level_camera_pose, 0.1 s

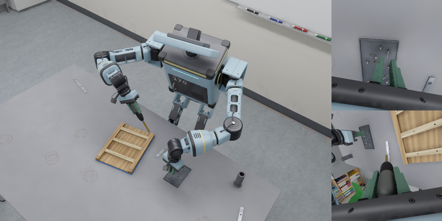R -78 1195 1200, 50 82 -27, -72 57 40, 31. L 129 1401 956, 0 100 0, -72 0 69, 13. Base. Camera 2212, 5 70 71, 100 -7 0
R480799550550582473428557540031 L532850489500600500428500569013 B500500500

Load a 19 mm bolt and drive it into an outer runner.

R480799550550582472428558540000 L532851489500600500422500563013
